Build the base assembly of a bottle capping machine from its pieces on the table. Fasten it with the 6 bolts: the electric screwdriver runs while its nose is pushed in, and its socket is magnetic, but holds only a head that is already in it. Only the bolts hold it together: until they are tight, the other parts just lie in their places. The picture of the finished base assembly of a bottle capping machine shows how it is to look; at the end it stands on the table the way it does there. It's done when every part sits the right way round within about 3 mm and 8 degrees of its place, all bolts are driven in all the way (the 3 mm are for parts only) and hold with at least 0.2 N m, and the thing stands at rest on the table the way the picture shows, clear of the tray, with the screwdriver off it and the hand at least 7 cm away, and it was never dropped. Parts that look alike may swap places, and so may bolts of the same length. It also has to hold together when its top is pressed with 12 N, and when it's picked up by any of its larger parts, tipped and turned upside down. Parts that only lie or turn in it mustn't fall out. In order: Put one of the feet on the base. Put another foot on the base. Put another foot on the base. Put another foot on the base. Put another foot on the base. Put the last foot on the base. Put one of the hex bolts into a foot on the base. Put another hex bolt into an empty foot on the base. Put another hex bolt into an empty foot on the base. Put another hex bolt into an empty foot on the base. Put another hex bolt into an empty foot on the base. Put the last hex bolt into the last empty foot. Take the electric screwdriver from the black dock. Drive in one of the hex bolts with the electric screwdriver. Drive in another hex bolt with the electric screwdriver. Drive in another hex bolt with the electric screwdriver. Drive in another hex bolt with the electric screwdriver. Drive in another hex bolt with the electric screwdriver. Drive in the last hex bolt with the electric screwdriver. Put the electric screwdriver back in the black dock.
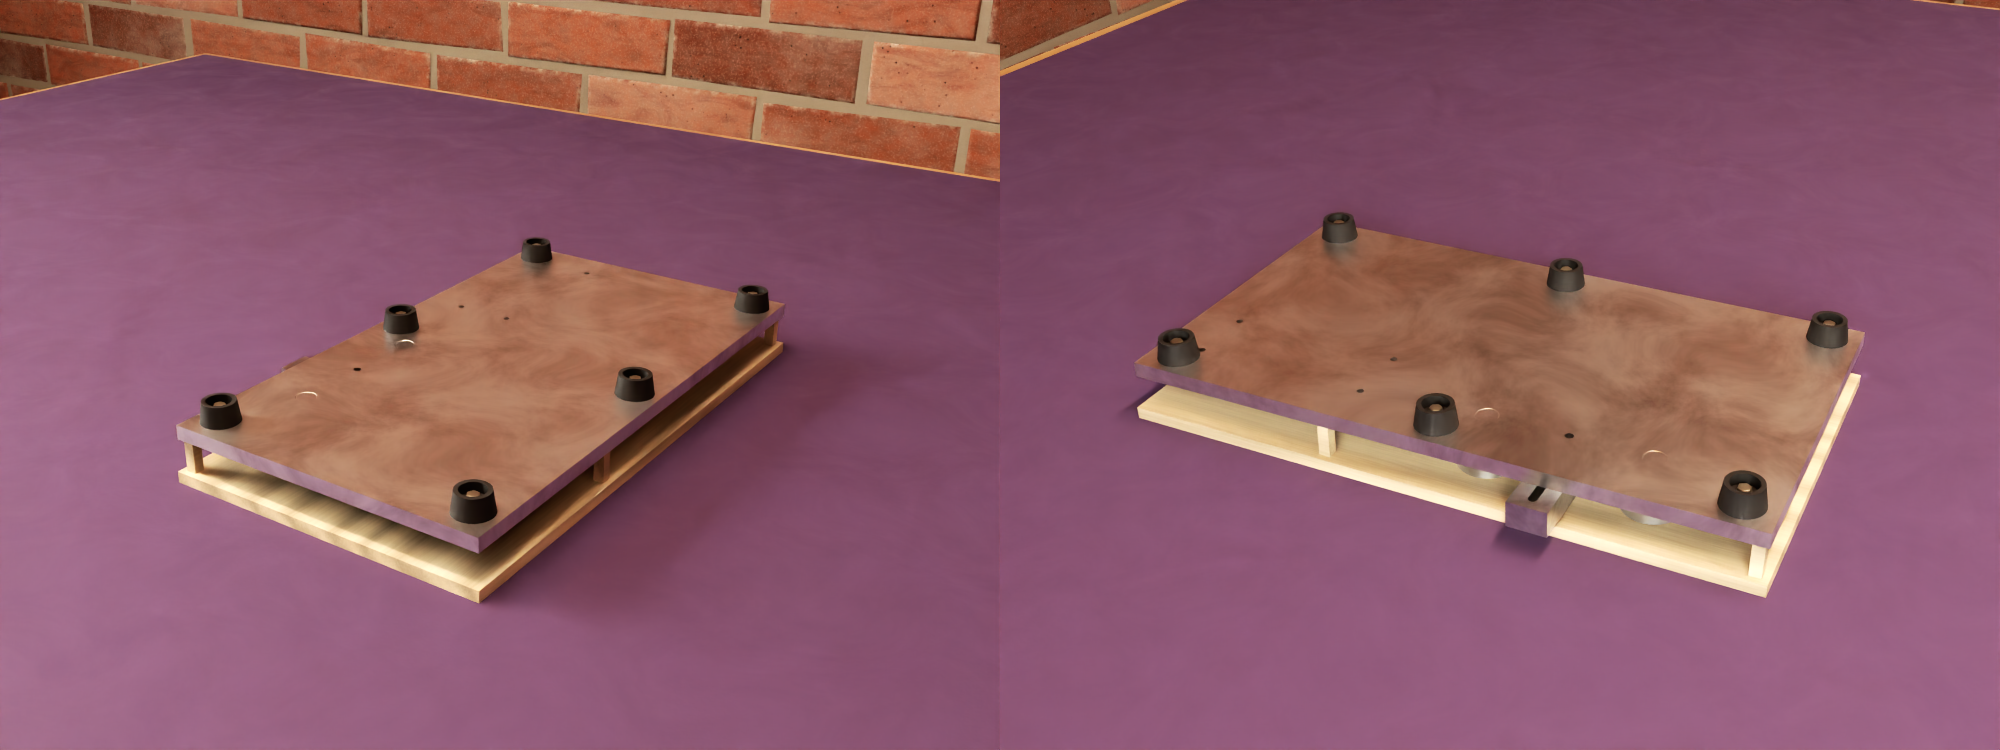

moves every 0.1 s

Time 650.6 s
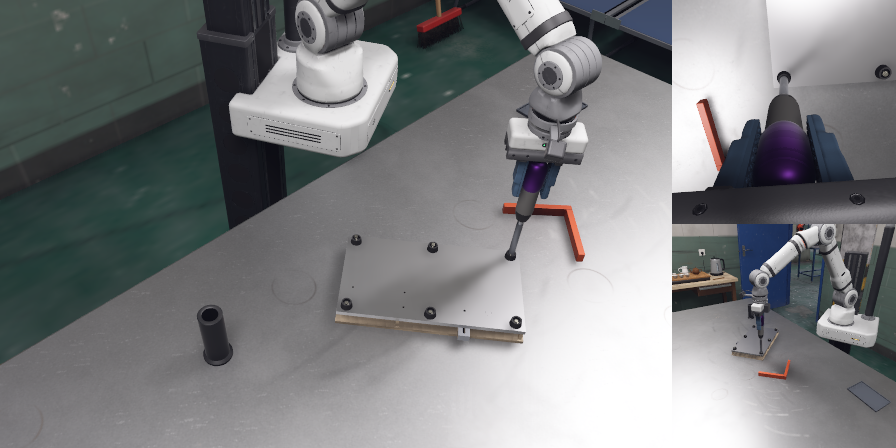C546 R583681441493600504401492512034e532577508

R500505500
R500506500
hold
hold
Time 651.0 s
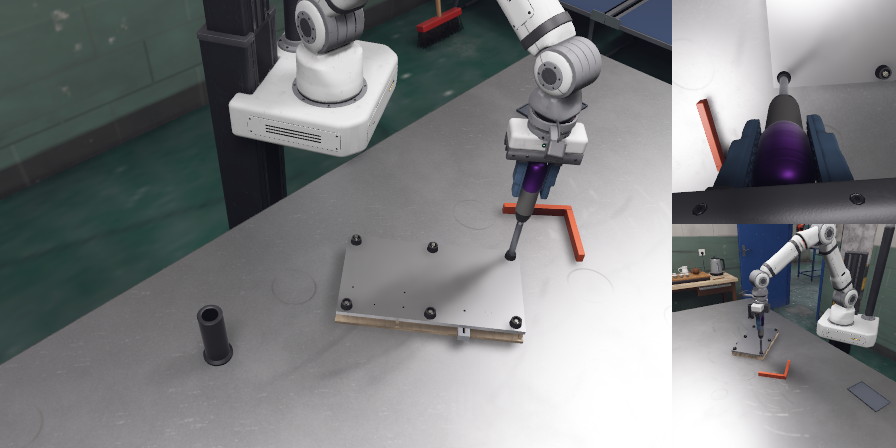C546 R583681441493600504401492512034e532577508

hold
hold
hold
hold
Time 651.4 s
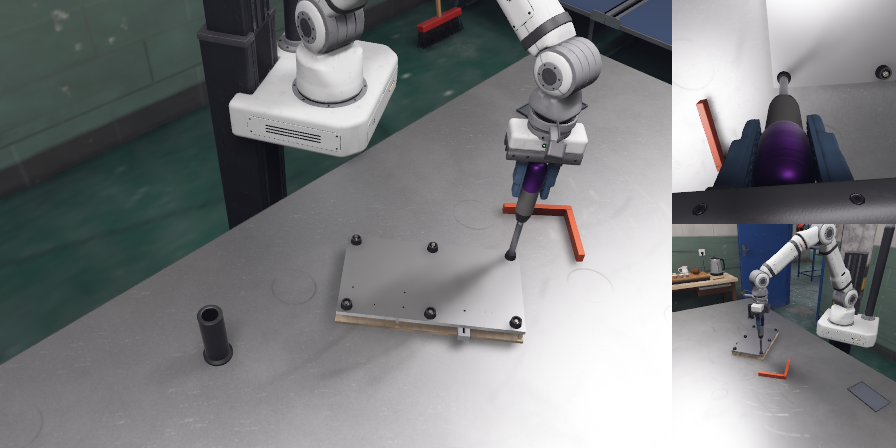C546 R583681441493600504401492512034e532577508

hold
R500506500
hold
hold
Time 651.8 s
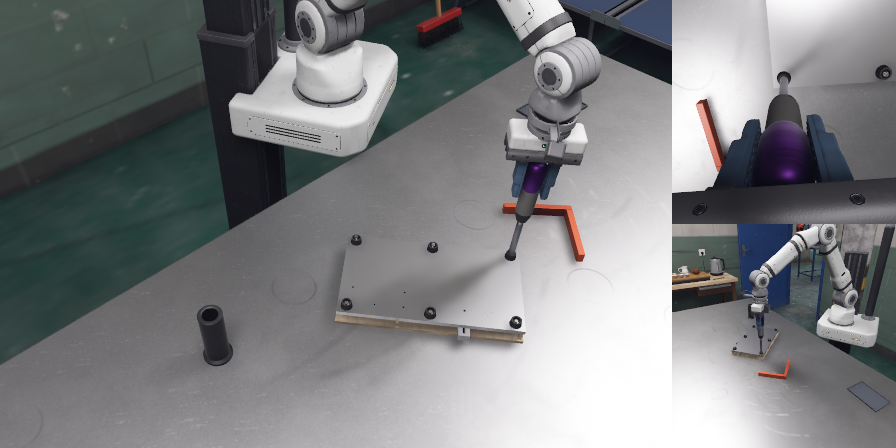C546 R583681441493600504401492512034e532577508

hold
hold
hold
R500506500
